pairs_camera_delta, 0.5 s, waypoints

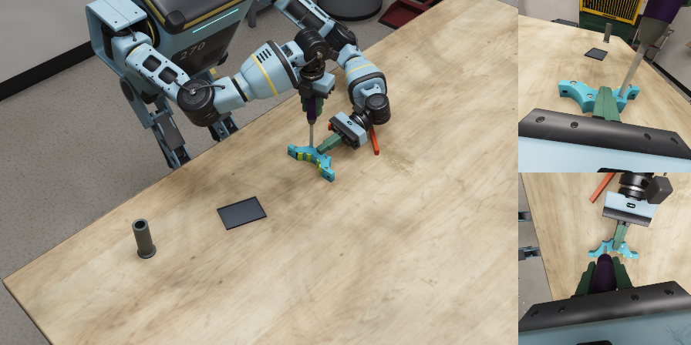R 144 -173 1690, 7 67 74, 85 34 -39, 29. L 177 -66 1770, -80 57 -18, -54 -57 62, 0. Base. Camera 1251, -4 -71 -70

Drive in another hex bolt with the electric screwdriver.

R: position x=+1 y=+7 z=+6 rotation rx=+0.1 ry=-0.1 rz=+0.1 grip=-29 | L: position x=+0 y=+9 z=+11 rotation rx=+1.7 ry=+0.9 rz=-0.9 grip=+1 | base forward=+0 left=+0 turn_left=+0.0
